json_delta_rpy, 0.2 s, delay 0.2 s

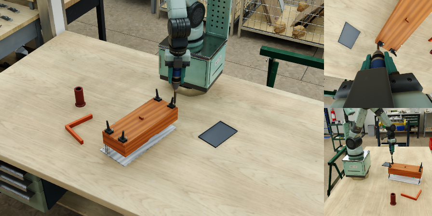R 333 83 255, 3 -2 -100, 50 -86 3, 37. Camera 1664 733 1239, -70 -38 -61, -47 88 0

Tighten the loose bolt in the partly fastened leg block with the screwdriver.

{"arm": {"position": {"x": 0.0, "y": -0.1, "z": -2.2}, "grip": 0.29}}
